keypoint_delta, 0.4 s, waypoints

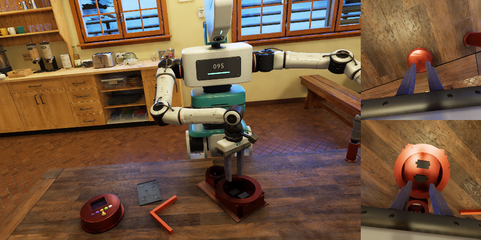R 155 601 788, 0 100 0, -86 0 -51, 47. L 755 642 807, 0 100 0, 24 0 97, 26. Base. Camera 718, -4 40 92, 100 10 0

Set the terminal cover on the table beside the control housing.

R500500500 L503500500501501499503501498 B500500500
